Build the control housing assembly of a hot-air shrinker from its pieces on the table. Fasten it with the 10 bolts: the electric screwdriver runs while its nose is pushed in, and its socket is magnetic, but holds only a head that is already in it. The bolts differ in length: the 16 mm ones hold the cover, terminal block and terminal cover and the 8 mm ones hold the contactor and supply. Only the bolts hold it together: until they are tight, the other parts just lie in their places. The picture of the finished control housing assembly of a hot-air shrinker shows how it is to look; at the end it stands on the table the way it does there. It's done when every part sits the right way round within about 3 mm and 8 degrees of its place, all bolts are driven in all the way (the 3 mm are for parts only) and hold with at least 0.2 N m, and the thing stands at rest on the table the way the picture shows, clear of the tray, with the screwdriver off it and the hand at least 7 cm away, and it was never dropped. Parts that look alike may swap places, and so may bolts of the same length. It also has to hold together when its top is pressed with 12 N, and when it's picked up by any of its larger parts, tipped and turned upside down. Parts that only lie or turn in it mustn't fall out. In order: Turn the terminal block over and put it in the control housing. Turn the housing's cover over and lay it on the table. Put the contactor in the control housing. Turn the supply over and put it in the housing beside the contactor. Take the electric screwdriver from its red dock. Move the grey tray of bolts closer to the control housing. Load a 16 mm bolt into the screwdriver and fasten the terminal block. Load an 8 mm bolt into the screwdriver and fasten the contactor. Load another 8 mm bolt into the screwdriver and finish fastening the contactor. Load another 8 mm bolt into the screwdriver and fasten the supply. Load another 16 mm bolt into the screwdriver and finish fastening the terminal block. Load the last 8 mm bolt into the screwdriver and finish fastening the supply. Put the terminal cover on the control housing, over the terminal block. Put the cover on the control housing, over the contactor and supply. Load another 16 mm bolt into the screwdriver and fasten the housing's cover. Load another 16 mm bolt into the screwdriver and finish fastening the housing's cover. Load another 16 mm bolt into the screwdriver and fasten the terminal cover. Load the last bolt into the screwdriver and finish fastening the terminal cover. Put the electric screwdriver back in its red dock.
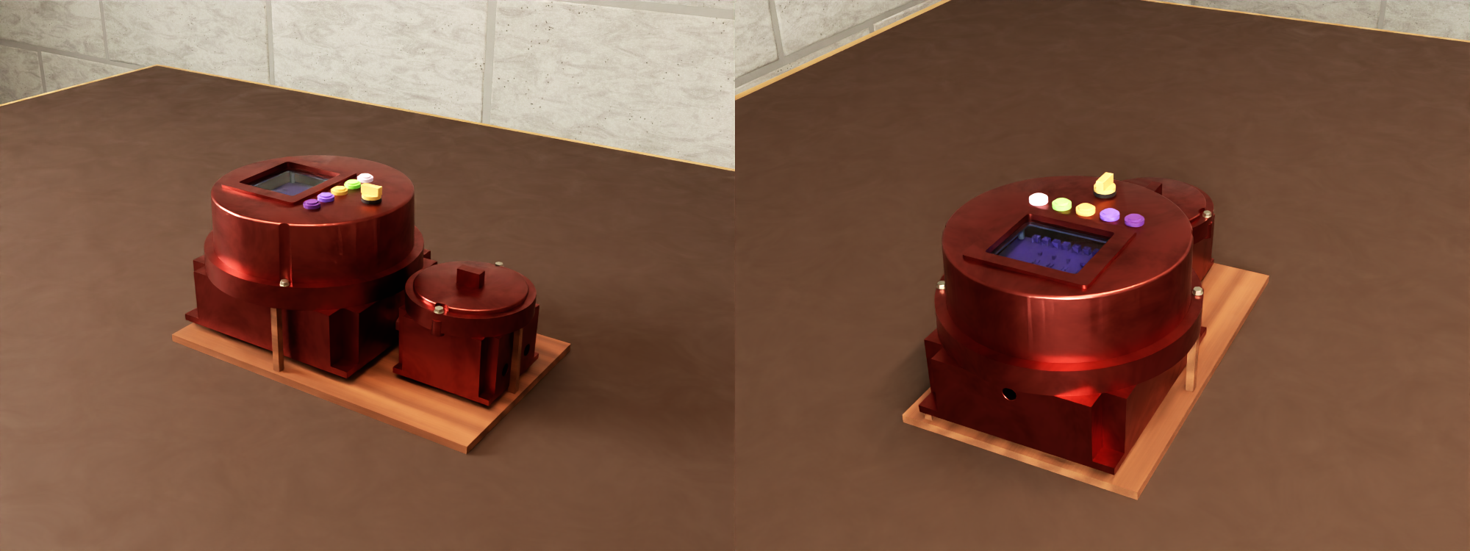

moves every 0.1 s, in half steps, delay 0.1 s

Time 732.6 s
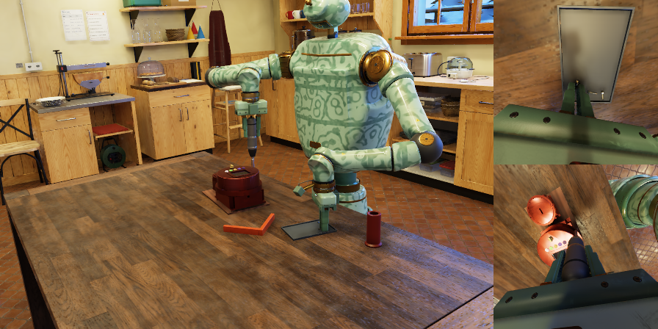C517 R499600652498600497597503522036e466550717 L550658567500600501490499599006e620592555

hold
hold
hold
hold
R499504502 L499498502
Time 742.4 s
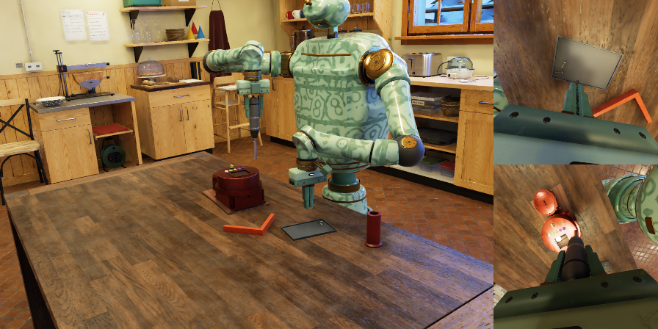C517 R502581644498600498597502522036e466534706 L538642579501600500413501450002e606594555

R507496475 L482490519500406500500
R508496476 L484490518500406500500e476502504
R508498473 L484490518501404498500
R508498473 L484490518502406497500
R510498475501500498500 L484492521503410492500
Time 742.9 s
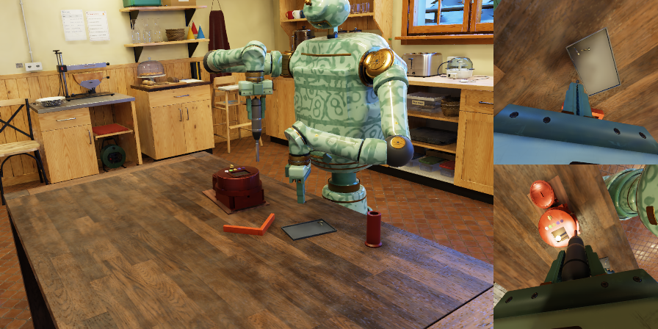C517 R504581637498600499597502522036e467533699 L533639584502600501483501401002e599593556

R508498476 L487492520504414485500e462490500
R507498475 L490492520507418478500
R507498475e506510477 L491494521512422474500
R510500475 L491494521517424472500
R508500476 L492494524521428473500
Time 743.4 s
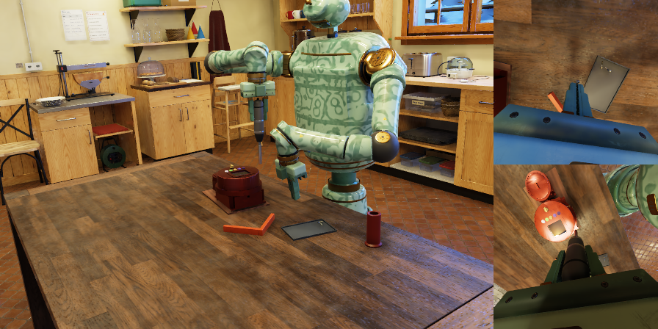C517 R506581630499600499598502522036e469535692 L530638589518597516557503418002e588589555

R510498477 L490494525527432475500e492500497
R508496476 L489494524533436477500
R510496475 L487494523536440483500
R510496475 L484492523539442485500
R508498476 L486494522541444486500e534524509
